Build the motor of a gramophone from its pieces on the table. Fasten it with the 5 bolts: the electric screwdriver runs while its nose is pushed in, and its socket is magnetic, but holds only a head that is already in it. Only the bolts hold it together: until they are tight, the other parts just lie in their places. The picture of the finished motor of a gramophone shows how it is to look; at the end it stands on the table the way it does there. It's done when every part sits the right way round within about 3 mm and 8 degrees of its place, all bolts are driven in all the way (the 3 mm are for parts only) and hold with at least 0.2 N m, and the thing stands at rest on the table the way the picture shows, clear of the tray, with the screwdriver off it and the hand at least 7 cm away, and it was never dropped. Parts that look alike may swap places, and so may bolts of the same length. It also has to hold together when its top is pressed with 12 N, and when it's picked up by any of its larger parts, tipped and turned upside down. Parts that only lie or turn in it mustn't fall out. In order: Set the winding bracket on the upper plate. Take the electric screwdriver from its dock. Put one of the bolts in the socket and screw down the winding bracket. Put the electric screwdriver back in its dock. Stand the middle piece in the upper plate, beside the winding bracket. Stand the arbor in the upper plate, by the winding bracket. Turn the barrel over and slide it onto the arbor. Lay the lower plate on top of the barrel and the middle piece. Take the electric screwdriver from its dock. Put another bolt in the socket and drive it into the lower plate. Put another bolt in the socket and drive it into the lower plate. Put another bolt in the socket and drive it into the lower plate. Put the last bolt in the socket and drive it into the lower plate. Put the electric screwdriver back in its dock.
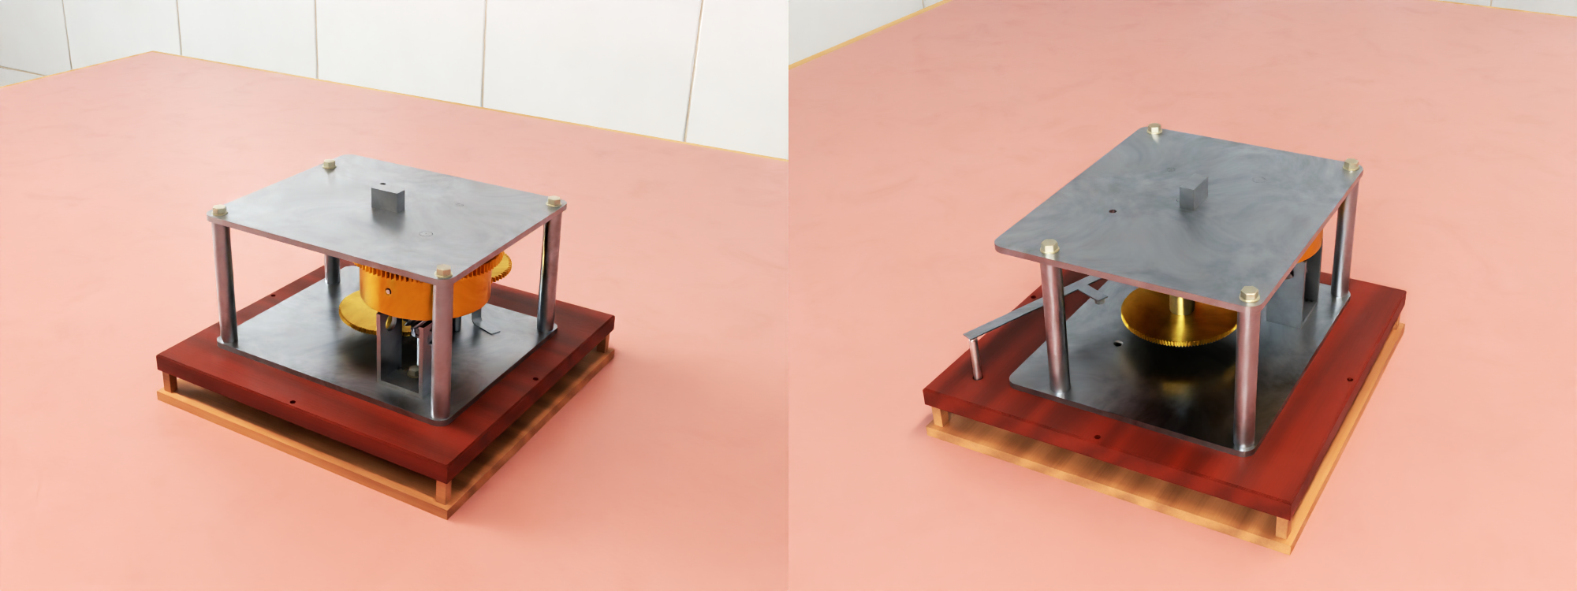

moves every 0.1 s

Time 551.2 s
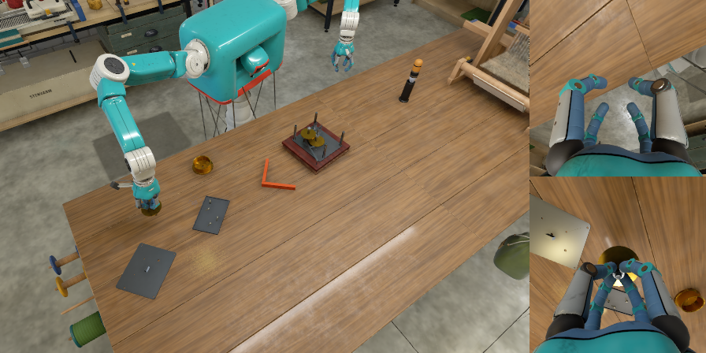C552 R408739404487599498557510582010t500489623i512500623m500512623r489500623e387657465 L590731586502600500434501425043t500528623i529500623m500471623r471500623e594660656

Rt501515491i478502486m503476484r520502487
Rt501515491i478502486m503476484r520502487
R501497502500499500500t501515491i478502486m503477485r520502487
R508496507501496500500t501515491i478502486m503477485r520502487
R516494513501491499500t501515491i478502486m503477485r520502488
R526491521501485499500t501515491i478502486m503477485r520502488
R534488527502481498500t501515491i478502486m503477485r520502488e497493506
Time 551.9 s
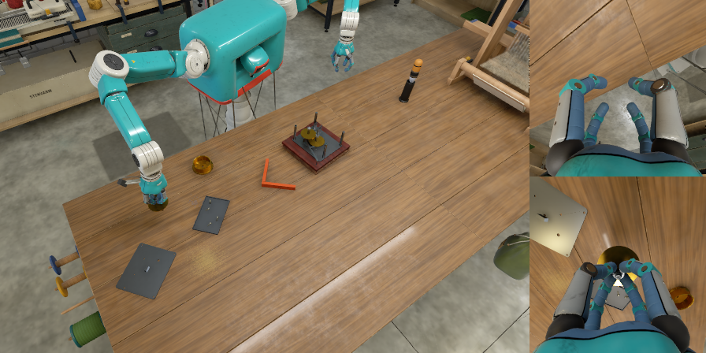C552 R415737409488599497545508589010t500489623i512500623m500512623r489500623e386654467 L590731586502600500434501425043t500528623i529500623m500471623r471500623e594660656

R539487530503480498500t501515491i478502486m503477485r520502488
R541487529503479498500t501515491i478502486m503477485r520502487
R541489530503478498500t501515491i478502486m503477485r520502487
R542489530502478497500t501515491i478502486m503477485r520502487
R541489529502479497500t501515491i478502486m503477485r520502488
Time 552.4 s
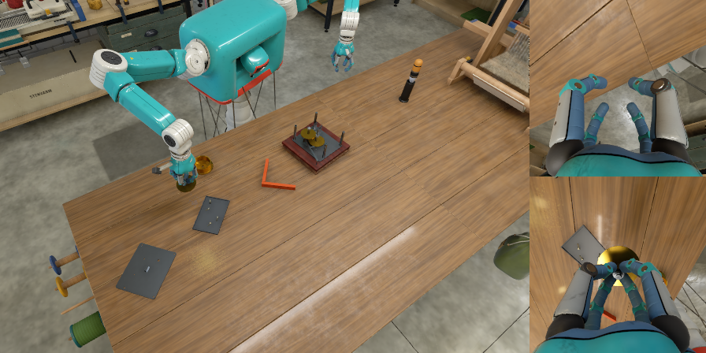C552 R438732425493600498506503600010t500489623i512500623m500512623r489500623e386654467 L590731586502600500434501425043t500528623i529500623m500471623r471500623e594660656

R540489528502479497500t501515491i478502486m503477485r520502488
R540489530501478498500t501515491i478502486m503477485r520502488
R541488533501478498500t501515491i478502486m503477485r520502487
R541488531501478497500t501515491i478502486m503477485r520502487
R540489529501478497500t501515491i478502486m503477485r520503487
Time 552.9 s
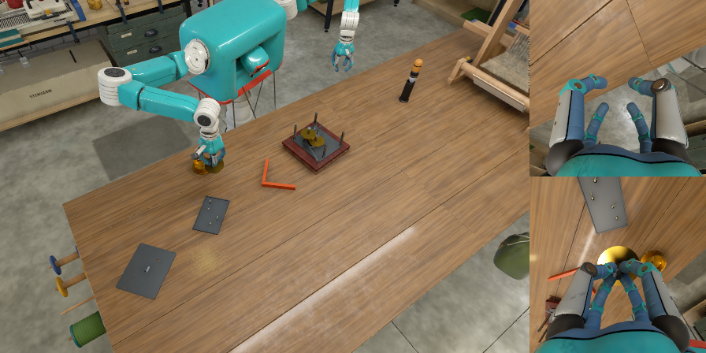C552 R461726441498600498464502593010t500489623i512500623m500512623r489500623e392664458 L590731586502600500434501425043t500528623i529500623m500471623r471500623e594660656

R539490529500479498500t501515491i478502486m503477485r520503488
R538489530500479498500t501515491i478502486m503477485r520503488
R539488531500478497500t501515491i478502486m503477485r520503488e538521480
R540487532500478497500t501515491i478502486m503477485r520503487 Le500500500
R540487531500479498500t501515491i478502486m503477485r520503487e549516485
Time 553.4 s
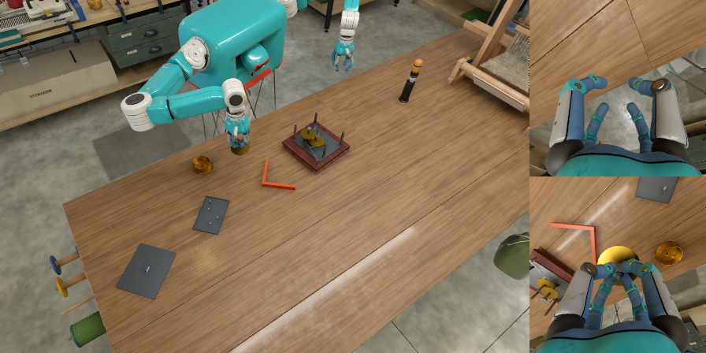C552 R484721458504600497430505571010t500489623i512500623m500512623r489500623e411679446 L590731586502600500434501425043t500528623i529500623m500471623r471500623e595659656

R540488531500479498500t501515491i478503486m503477485r520503487
R540487530499478497500t501515491i478503486m503477485r520503488
R539492531498478498500t501515491i478503486m503477485r520503488e551499497
R541493530498478497500t501515491i478503486m503477485r520503488
R542494530499478497500t501515491i478503486m503477485r520503488
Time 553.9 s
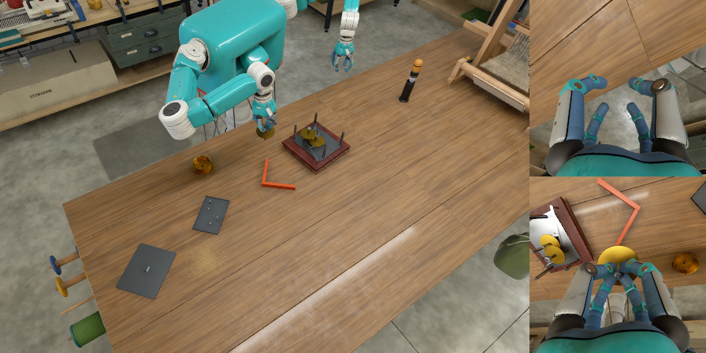C552 R504717472508600497409508540010t500489623i512500623m500512623r489500623e440682443 L590731586502600500434501425043t500528623i529500623m500471623r471500623e595659656

R542495531498479497500t501515491i478503486m503477485r520503488e551499508
R541496532498479497500t501515491i478503486m503477485r520503488e547488511
R541497533497478498500t501515491i478503486m503477485r520503488
R540497533497479497500t501515491i478503486m503477485r520503487
R539498530497479497500t501515491i478503486m503477485r520503487
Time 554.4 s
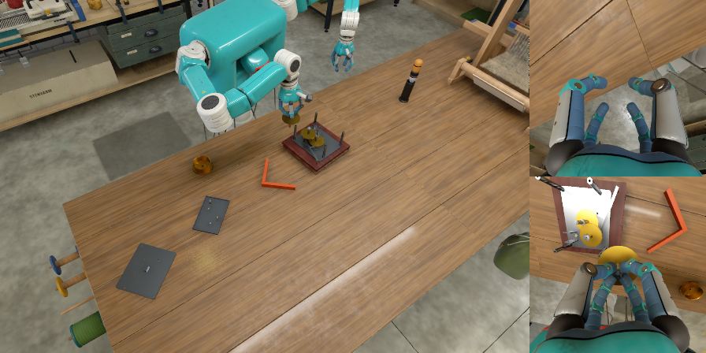C552 R531716492513599498401513495010t500489623i512500623m500512623r489500623e467679450 L590731586502600500434501425043t500528623i529500623m500471623r471500623e594661657

R539497527497478497500t501515491i478503486m503477485r520503488
R540496529497478497500t501515491i478503486m503477485r520503488
R539498530497479497500t501515491i478503486m503477485r520503488
R535502527496479497500t501515491i478503486m503477485r520503488
R528507522496481497500t501515491i478503486m503477485r520503488
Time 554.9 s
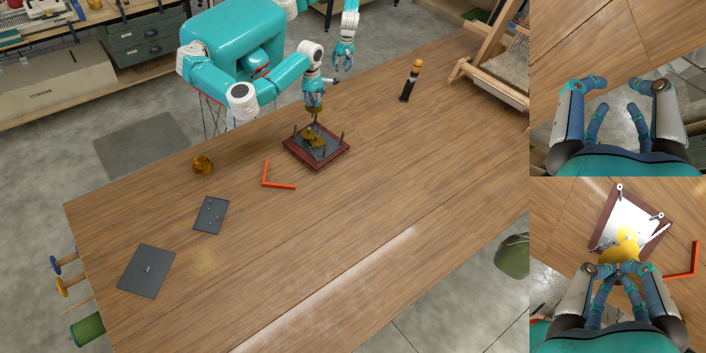C552 R553717507518598498412515454010t500489623i512500623m500512623r489500623e487679463 L590731586502600500434501425043t500528623i529500623m500471623r471500623e594661656

R515513512497486498500t501515491i478503486m503477485r520503488
R504514503499491498500t501515491i478503486m503477485r520503488
R499508500500496499500t501515491i478503486m503477485r520503488
R499501500t501515491i478503486m503477485r520503488
Rt501515491i478503486m503477485r520503487
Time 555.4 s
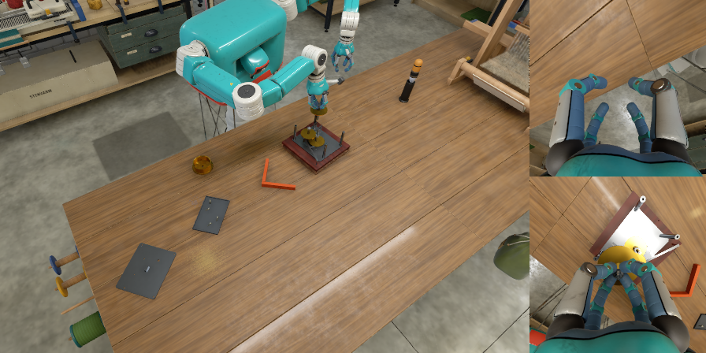C552 R557722510521598498421516441010t500489623i512500623m500512623r489500623e490682465 L590731586502600500434501425043t500528623i529500623m500471623r471500623e594661656

Rt501515491i478503486m503477485r520503487
Rt501515491i478503486m503477485r520503488
Rt501515491i478503486m503477485r520503488
Rt501515491i478503486m503477485r520503488
Rt501515491i478503486m503477485r520503488
Rt501515491i478503486m503477485r520503488
Rt501515491i478503486m503477485r520503488
Rt501515491i478503486m503477485r520503487
Rt501515491i478503486m503477485r520503487
Rt501515491i478503486m503477485r520503488
Rt501515491i478503486m503477485r520503488
Rt501515491i478503486m503477485r520503488
Rt501515491i478503486m503477485r520503488
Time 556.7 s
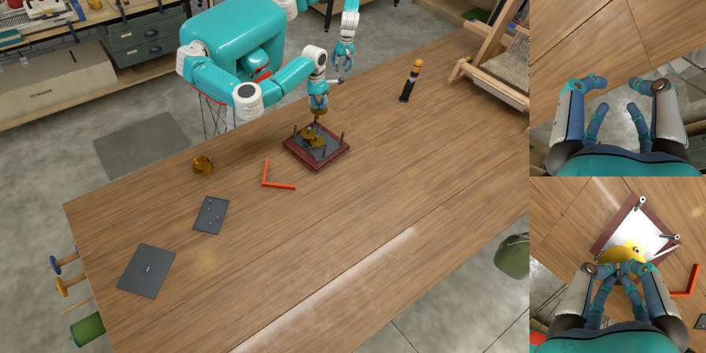C552 R557722509521598498421516441010t500489623i512500623m500512623r489500623e490682465 L590731586502600500434501425043t500528623i529500623m500471623r471500623e594661656

Rt501515491i478503486m503477485r520503488
Rt501515491i478503486m503477485r520503487
Rt501515491i478503486m503477485r520503487
Rt501515491i478503486m503477485r520503487
Rt501515491i478503486m503477485r519503488
Rt501515491i477503486m503477485r519503488
Rt501515491i477503486m503477485r519503488
Rt501515491i478503486m503477486r520503488
Rt501515491i478503486m503477486r520503488
Rt501515491i478503486m503476485r519503488
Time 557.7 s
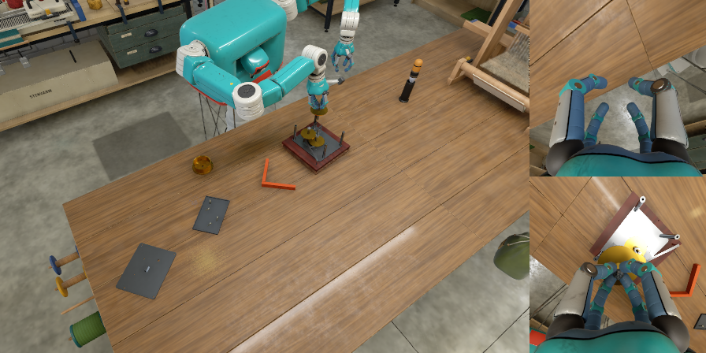C552 R557722509521598498421516441010t500489623i512500623m500512623r489500623e490682465 L590731586502600500434501425043t500528623i529500623m500471623r471500623e594661656

Rt501515491i478503486m503476484r520503488
Rt501515491i478503486m503476484r520503488
Rt501515491i478503486m503476485r520503488
Rt501515491i478503486m503476485r520503488
Rt501515491i478503486m503476485r520503488
Rt501515491i478503486m503476485r520503488
Rt501515491i478503486m503476485r520503488
Rt501515491i478503486m504476485r520503488
Rt501515491i478503486m504476485r520503488
Rt501515491i478503486m504476485r520503488
Rt501515491i478503486m504476485r520503488
Rt501515491i478503486m504476485r520503488
Rt501515491i478503486m504476485r520503488
Rt501515491i478503486m504476485r520503488
Rt501515491i478503486m504476484r520503487
Rt501515491i478503486m504476484r520503487
Rt501515491i478503486m504477485r520503488
Rt501515491i478503486m504477485r519503488
Rt501515491i478503486m504476484r519503488
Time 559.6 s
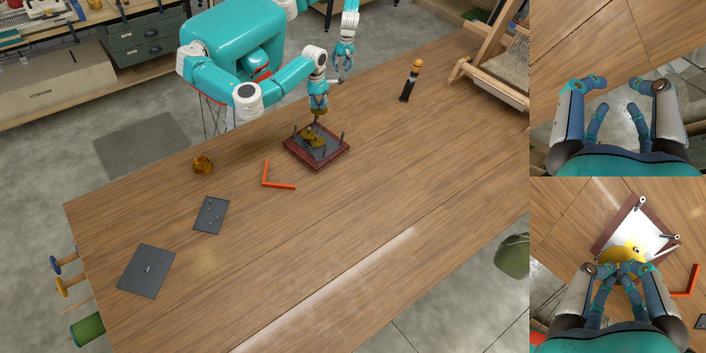C552 R557722509521598498421516441010t500489623i512500623m500512623r489500623e490682465 L590731586502600500434501425043t500528623i529500623m500471623r471500623e594661656

Rt501515491i478503486m504476484r519503488
Rt501515491i478503486m504476484r519503488
Rt501515491i478503486m504477485r519503488
Rt501515491i478503486m504477485r519503488
Rt501515491i478503486m504476484r519503488
Rt501515491i478503486m504476484r519503488
Rt501515491i478503486m504476484r519503488
Rt501515491i478503486m504477485r519503488
Rt501515491i478503486m504477485r519503488
Rt501515491i478503486m504476484r519503488
Rt501515491i478503486m504476484r519503488
Rt501515491i478503486m504476484r519503488
Rt501515491i478503486m504477484r519503488
Rt501515491i478503486m504477484r519503488
Rt501515491i478503486m504477485r519503488
Rt501515491i478503486m504477485r519503488
Rt501515491i478503486m504477485r519503488
Rt501515491i478503486m504477485r519503488
Rt501515491i478503486m504477485r519503488
Rt501515491i478503486m504477485r519503488
Rt501515491i478503486m504477485r519503488
Rt501515491i478503486m504477485r519503488
Rt501515491i478503486m504477485r519503488
Rt501515491i478503486m504477485r519503488
Rt501515491i478503486m504477485r519503488
R498503501t501515491i478503486m504477485r519503488
R496510502t501515491i478503486m504477485r519503488
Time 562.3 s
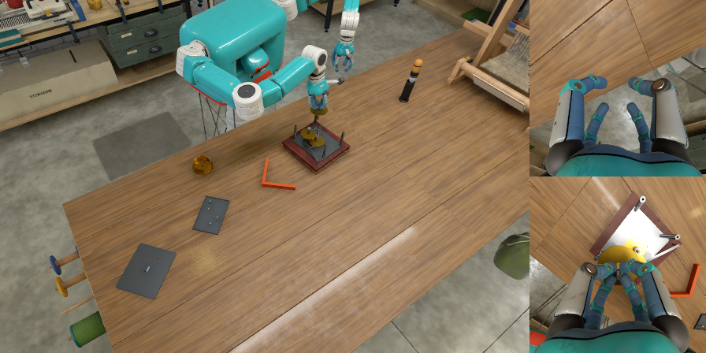C552 R557723510521598498421516441010t500489623i512500623m500512623r489500623e490682465 L590731586502600500434501425043t500528623i529500623m500471623r471500623e594661656

R496517502t501515491i478503486m504477485r519503488
R497522502t501515491i478503486m504477485r519503488
R498523501t501515491i478503486m504477485r519503488
R499520501t501515491i478503486m504477485r519503488
R500515500t501515491i478503486m504477485r519503488
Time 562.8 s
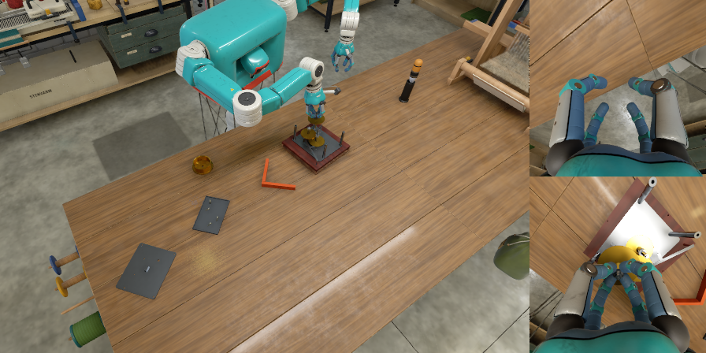C552 R556736510521598498421516441010t500489623i512500623m500512623r489500623e489689465 L590731586502600500434501425043t500528623i529500623m500471623r471500623e594661656

R499509500t501515491i478503486m504477485r519503488
R499504501t501515491i478503486m504477485r519503488
Rt501515491i478503486m504477485r519503488
Rt501515491i478503486m504477485r519503488
Rt501515491i478503486m504477485r519503488
Rt501515491i478503486m504477485r519503488
Rt501515491i478503486m504477485r519503488
Rt501515491i478503486m504477485r519503488
Rt501515491i478503486m504477485r519503488
Rt501515491i478503486m504477485r519503488
Rt501515491i478503486m504477485r519503488
Rt501515491i478503486m504477485r519503488
Rt501515491i478503486m504477485r519503488
Rt501515491i478503486m504477485r519503488
Rt501515491i478503486m504477485r519503488
Rt501515491i478503486m504477485r519503488
Rt501515491i478503486m504477485r519503488
Rt501515491i478503486m504477485r519503488
Rt501515491i478503486m504477485r519503488
Rt501515491i478503486m504477485r519503488
Rt501515491i478503486m504477485r519503488
Rt501515491i478503486m504477485r519503488
Rt501515491i478503486m504477485r519503488
Rt501515491i478503486m504477485r519503488
Rt501515491i478503486m504477485r519503488
Rt501515491i478503486m504477485r519503488
Rt501515491i478503486m504477485r519503488
Rt501515491i478503486m504477485r519503488
Rt501515491i478503486m504477485r519503488
Rt501515491i478503486m504477485r519503488
Rt501515491i478503486m504477485r519503488
Rt501515491i478503486m504477485r519503488
Rt501515491i478503486m504477485r519503488
Rt501515491i478503486m504477485r519503488
Rt501515491i478503486m504477485r519503488
Rt501515491i478503486m504477485r519503488
Rt501515491i478503486m504477485r519503488
Rt501515491i478503486m504477485r519503488
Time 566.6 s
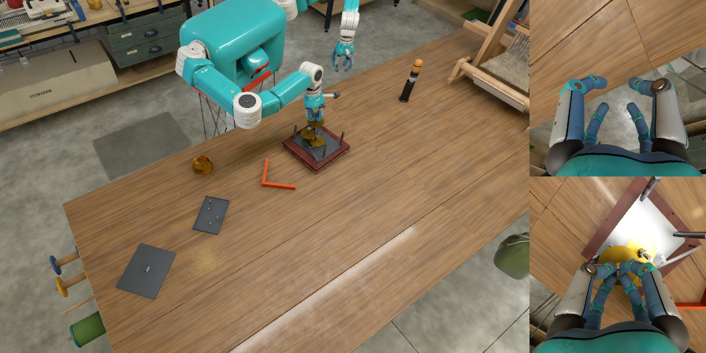C552 R556739510521598498421516441010t500489623i512500623m500512623r489500623e489691465 L590731586502600500434501425043t500528623i529500623m500471623r471500623e594661656

Rt501515491i478503486m504477485r519503488
Rt501515491i478503486m504477485r519503488
Rt501515491i478503486m504477485r519503488
Rt501515491i478503486m504477485r519503488
Rt501515491i478503486m504477485r519503488
Rt501515491i478503486m504477485r519503488
Rt501515491i478503486m504477485r519503488
Rt501515491i478503486m504477485r519503488
Rt501515491i478503486m504477485r519503488
Rt501515491i478503486m504477485r519503488
Rt501515491i478503487m504477485r519503488
Rt501515491i478503487m504477485r519503488
Rt501515491i478503486m504477485r519503488
Rt501515491i477503486m504477485r519503488
Rt501515491i477503486m504477485r519504488
Rt501515491i478503486m504477485r519504488
Rt501515491i478503487m504477485r519504488
Rt501515491i478503487m504477485r519504488
Rt501515491i478503486m504477485r519504488
Rt501515491i477503486m504477485r519504488
Rt501515491i478503486m504477485r519504488
Rt501515491i478503486m504477485r519504488
Rt501515491i478503486m504477485r519504488
Rt501515491i478503486m504477485r519504488
Rt501515491i478503486m504477485r519504488
Rt501515491i478503486m504477485r519504488
Rt501515491i478503486m504477485r519504488
Rt501515491i478503486m504477485r519504488
R499499500t501515491i478503486m504477485r519504488
R499501500t501515491i478503486m504477485r519504488
R499502500t501515491i478503486m504477485r519504488
R499501501t501515491i478503486m504477485r519504488
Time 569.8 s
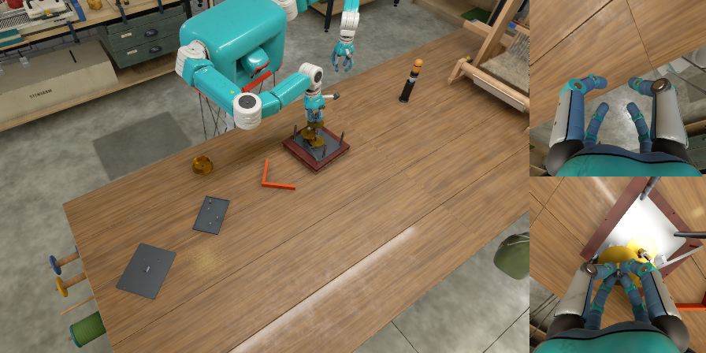C552 R556740510521598498421516441010t500489623i512500623m500512623r489500623e489691465 L590731586502600500434501425043t500528623i529500623m500471623r471500623e594661656

R499502501t501515491i478503486m504477485r519504488
R498503501t501515491i478503486m504477485r519504488
R499503501t501515491i478503486m504477485r519504488
R500502500t501515491i478504486m504477485r519504488
R500502500t501515491i478504486m504477485r519504488
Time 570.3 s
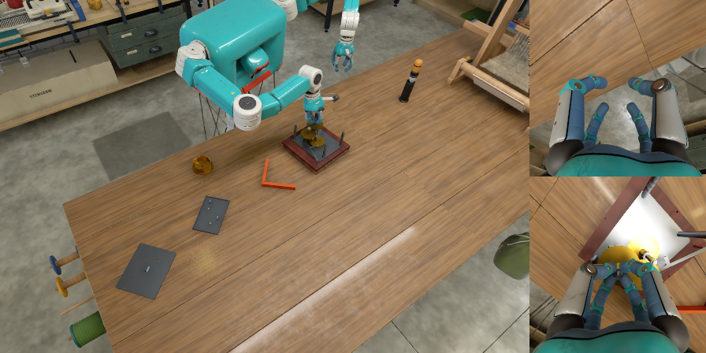C552 R556743510521598498421516441010t500489623i512500623m500512623r489500623e488693465 L590731586502600500434501425043t500528623i529500623m500471623r471500623e594661656

R499502500t501515491i478504486m504477485r519504488
R499500501t501515491i478504486m504477485r519504488
Rt501515491i478504486m504477485r519504488
Rt501515491i478504486m504477485r519504488
Rt501515491i478504486m504477485r519504488
Rt501515491i478504486m504477485r519504488
Rt501515491i478504486m504477485r519504488
Rt501515491i478504486m504477485r519504488
Rt501515491i478504486m504477485r519504488
Rt501515491i478504486m504477485r519504488
Rt501515491i478504486m504477485r519504488
Rt501515491i478504486m504477485r519504488
Rt501515491i478504486m504477485r519504488
Rt501515491i478504486m504477485r519504488
Rt501515491i478504486m504477485r519504488
Rt501515491i478504486m505477485r519504488
Rt501515491i478504486m505477485r519504488
Rt501515491i478504486m505477485r519504488
Rt501515491i478504486m505477485r519504488
Rt501515491i478504486m505477485r519504488
Rt501515491i478504486m505477485r518504488
Rt501515491i478504486m505477485r518504488
Rt501515491i478504486m505477485r518504488
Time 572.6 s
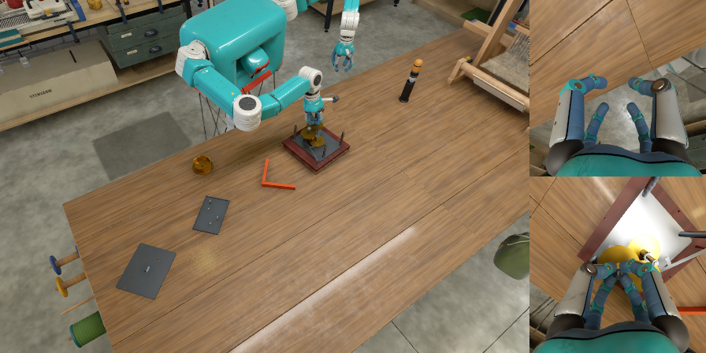C552 R556744510521598498421516441010t500489623i512500623m500512623r489500623e488693465 L590731586502600500434501425043t500528623i529500623m500471623r471500623e594661656

Rt501515491i477504486m505477485r518504489
Rt501515491i477504486m505477485r518504489
Rt501515491i478504486m505477485r518504489
Rt501515491i478504486m505477485r518504489
Rt501515491i478504486m505477485r518504489
Rt501515491i478504486m505477485r518504489
Rt501515491i478504486m505477485r518504489
Rt501515491i478504486m505477485r518504489
Rt501515491i478504486m505477485r518504489
Rt501515491i478504486m505477485r518504489
Rt501515491i478504486m505477485r518504489
Rt501515491i478504486m505477485r518504489
Rt501515491i478504486m505477485r518504489
Rt501515491i478504486m505477485r518504489
Rt501515491i478504486m505477485r518504489
Rt501515491i478504486m505477485r518504489
Rt501515491i478504486m505477485r518504489
Rt501515491i478504486m505477485r518504489
Rt501515491i478504486m505477485r518504489
Rt501515491i478504486m505477485r518504489
Rt501515491i478504486m505477485r518504489
Rt501515491i478504486m505477485r518504489
Rt501515491i478504486m505477485r518504489
Rt501515491i478504486m505477485r518504489
Rt501515491i478504486m505477485r518504489
Rt501515491i478504486m505477485r518504489
Rt501515491i478504486m505477485r518504489
Rt501515490i478504485m505477485r518504489
Rt501515490i478504485m505477485r518504489
Rt501515491i478504486m505477485r518504489
Rt501515491i479504487m505477485r518504489
Rt501515491i479504487m505477485r518504489
Rt501515491i479504487m505477485r518504489
Rt501515491i479504487m505477485r518504489
Rt501515491i479504487m505477485r518504489
Rt501515491i479504487m505477485r518504489
Rt501515491i479504487m505477485r518504489
Rt501515491i479504487m505477485r518504489
Rt501515491i479504487m505477485r518504489
Rt501515491i479504487m505477485r518504489
Rt501515491i479504487m505477485r518504489
Rt501515491i479504487m505477485r518504489
Rt501515491i479504487m505477485r518504489
Rt501515491i479504487m505477485r518504489
Rt501515491i479504487m505477485r518504489
Rt501515492i479504487m505477485r518504490
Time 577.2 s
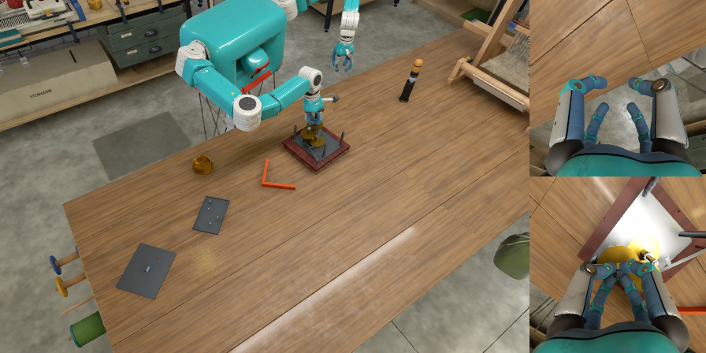C552 R556744510521598498421516441010t500489623i512500623m500512623r489500623e488693465 L590731586502600500434501425043t500528623i529500623m500471623r471500623e594661656

Rt501515492i479504487m505477485r518504490
Rt501515491i478504486m505477484r518504489
Rt501515491i478504486m505477485r518504489
Rt501515491i478504487m505477485r518504489
Rt501515491i479504487m505477485r518504489
Rt501515491i478504486m505477485r518504489
Rt501515491i477504485m505477485r518504489
Rt501515491i477504485m505477485r518504489
Rt501515491i478504486m505477485r518504489
Rt501515491i478504486m505477485r518504489
Rt501515491i478504486m505477485r518504489
Rt501515491i477504486m505477485r518504489
Rt501515491i477504486m505477485r518504489
Rt501515491i478504486m505477485r518504489
Rt501515491i478504486m505477485r518504489
Rt501515491i478504486m505477485r518504489
Rt501515491i478504486m505477485r518504489
Rt501515491i478504486m505477485r518504489
Rt501515491i478504486m505477485r518504489
Rt501515491i478504486m505477485r518504489
Rt501515491i478504486m505477485r518504489
Rt501515491i478504486m505477485r518504489
Rt501515491i478504486m505477485r518504489
Rt501515491i478504486m505477485r518504489
Rt501515491i478504486m505477485r518504489
Rt501515491i478504486m505477485r518504489
Rt501515491i478504486m505477485r518504489
Rt501515491i478504486m505477485r518504489
Rt501515491i478504486m505477485r518504489
Rt501515491i478504486m505477485r518504489
Rt501515491i478504486m505477485r518504489
Rt501515491i478504486m505477485r518504489
Rt501515491i478504486m505477485r518504489
Rt501515491i478504486m505477485r518504489
Rt501515491i478504486m505477485r518504489
Rt501515491i478504486m505477485r518504489
Rt501515491i478504486m505477485r518504489
Rt501515491i478504486m505477485r518504489
Rt501515491i478504486m505477485r518504489
Rt501515491i478504486m505477485r518504489
Rt501515491i478504486m505477485r518504489
Rt501515491i478504486m505477485r518504489
Rt501515491i478504486m505477485r518504489
Rt501515491i478504486m505477485r518504489
Rt501515491i478504486m505477485r518504489
Rt501515491i478504486m505477485r518504489
Rt501515491i478504486m505477485r518504489
Rt501515491i478504486m505477485r518504489
Rt501515491i478504486m505477485r518504489
Rt501515491i478504486m505477485r518504489
Rt501515491i478504486m505477485r518504489
Rt501515491i478504486m505477485r518504489
Rt501515491i478504486m505477485r518504489
Rt501515491i478504486m505477485r518504489
Rt501515491i478504486m505477485r518504489
Rt501515491i478504486m505477485r518504489
Rt501515491i478504486m505477485r518504489
Rt501515491i478504486m505477485r518504489
Rt501515491i478504486m505477485r518504489
Rt501515491i478504486m505477485r518504489
Rt501515491i478504486m505477485r518504489
Rt501515491i478504486m505477485r518504489
Rt501515491i478504486m505477485r518504489
Rt501515491i478504486m505477485r518504489
Rt501515491i478504486m505477485r518504489
Rt501515491i478504486m505477485r518504489
Rt501515491i478504486m505477485r518504489
Rt501515491i478504486m505477485r518504489
Rt501515491i478504486m505477485r518504489
R500499500t501515491i478504486m505477485r518504489
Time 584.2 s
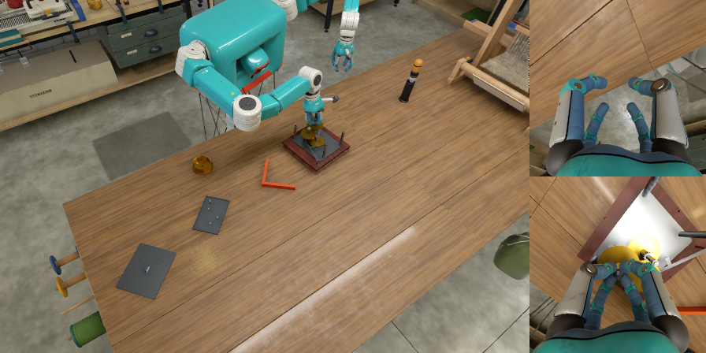C552 R556744510521598498421516441010t500489623i512500623m500512623r489500623e488693465 L590731586502600500434501425043t500528623i529500623m500471623r471500623e594661656

R500500499t501515491i478504486m505477485r518504489
R499500500t501515491i478504486m505477485r518504489
R499500500t501515491i478504486m505477485r518504489
Rt501515491i478504486m505477485r518504489
Rt501515491i478504486m505477485r518504489
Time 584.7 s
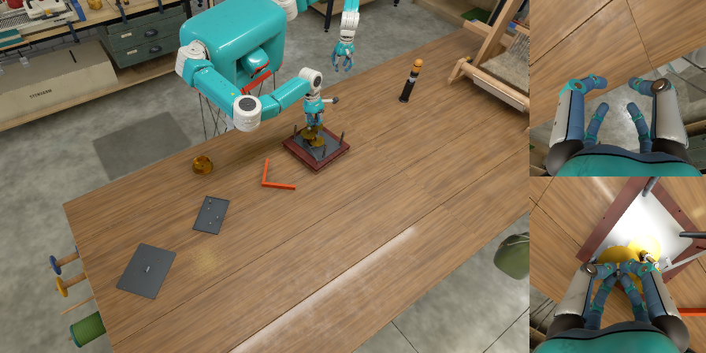C552 R556745510521598498421516441010t500489623i512500623m500512623r489500623e488694465 L590731586502600500434501425043t500528623i529500623m500471623r471500623e594661656

R499499501t501515491i478504486m505477485r518504489
R499500501t501515490i478504486m505477485r518504489
Rt501515490i478504486m505477485r518504489
Rt501515491i478504486m505477485r518504489
Rt501515491i478504486m505477485r518504489
Rt501515491i478504486m505477485r518504489
Rt501515491i478504486m505477485r518504489
Rt501515491i478504486m505477485r518504489
Rt501515491i478504486m505477485r518504489
Rt501515491i478504486m505477485r518504489
Rt501515491i478504486m505477485r518504489
R500498500500496500500t501515491i478504486m505477485r518504489
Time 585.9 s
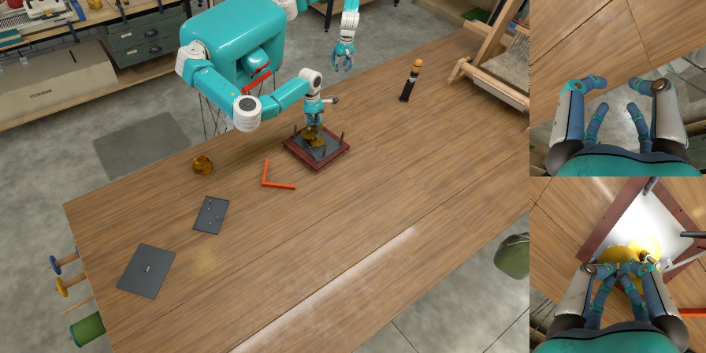C552 R556746510521598498421516441010t500489623i512500623m500512623r489500623e488694465 L590731586502600500434501425043t500528623i529500623m500471623r471500623e594661656

R501498499501489502500t501515491i478504486m505477485r518504489
R502499499502491503500t501515491i478504486m505477485r518504489
R501499500501504501500t501515491i478504486m505477485r518504489
R500499501500514500500t501515491i478504486m505477485r518504489
R499500502500518500500t501515491i478504486m505477485r518504489
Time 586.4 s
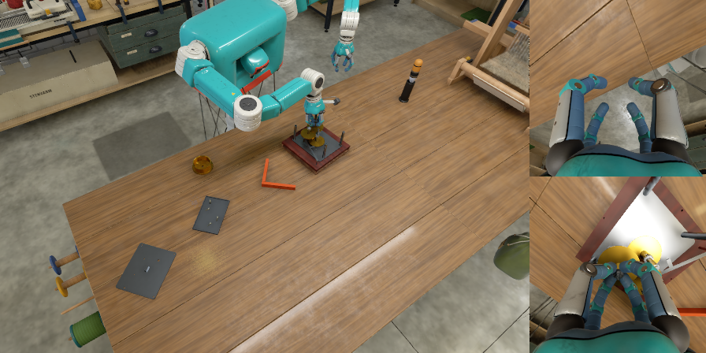C552 R556746509518598499418515444010t500489623i512500623m500512623r489500623e489694465 L590731586502600500434501425043t500528623i529500623m500471623r471500623e594661656

R500500501500512500500t501515491i478504486m505477485r518504489
R500499500500497500500t501515491i478504486m505477485r518504489
R499499500500489500500t501515491i479504487m505477485r518504489
Rt501515491i479504487m505477485r518504489
R499499500500498500500t501515491i478504486m505477485r518504489
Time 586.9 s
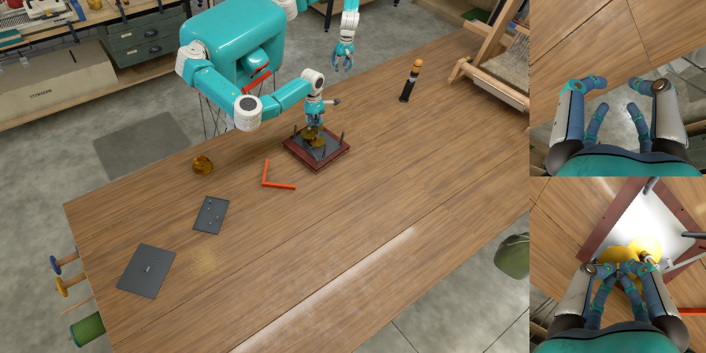C552 R556746509518598500420515442010t500489623i512500623m500512623r489500623e489694465 L590731586502600500434501425043t500528623i529500623m500471623r471500623e594661656

Rt501515491i478504486m505477485r518504489
Rt501515491i478504486m505477485r518504489
Rt501515491i479504487m505477485r518504489
Rt501515491i479504487m505477485r518504489
Rt501515491i478504486m505477485r518504489
Rt501515491i478504486m505477485r518504489
Rt501515491i478504486m505477485r518504489
Rt501515491i479504486m505477485r518504489
Rt501515491i479504486m505477485r518504489
Rt501515491i479504487m505477485r518504489
Rt501515491i479504487m505477485r518504489
Rt501509495i487503493m502486492r511503494
Rt500502499i497500499m501497499r502500499
Rt500499500i501500500m500501500r499500500
R500499500t500498500i502500500m500502500r498500500
Rt500497500i502500500m500502500r497500500
R500499500
